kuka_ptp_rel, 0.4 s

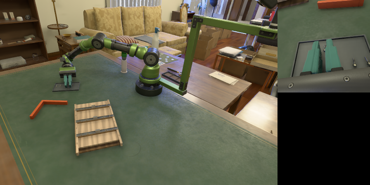R joints 52 74 -18 54 18 130 -9, 376 -321 781, 43 79 -43, 88 -47 0, 13. Camera 721 629 1331, -60 -60 -53, -73 69 5

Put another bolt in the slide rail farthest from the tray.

GRIP(0.0)
